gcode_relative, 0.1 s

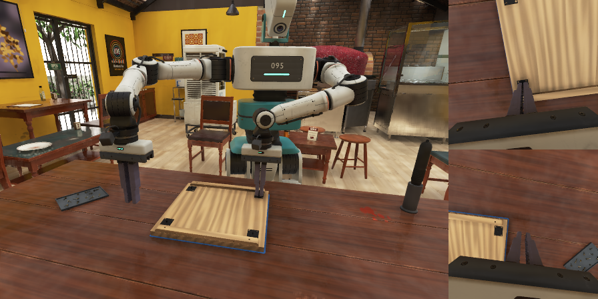R 533 -470 97, 0 0 -100, -25 -97 0, 11. L 383 -87 33, 1 0 -100, -23 -97 0, 3. Base. Camera 1149 -231 440, -95 3 -31, 3 100 1

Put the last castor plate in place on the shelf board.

T2 G91 G1 X0.0 Y0.0 Z0.0 A0.0 B0.0 C0.0 S18.4
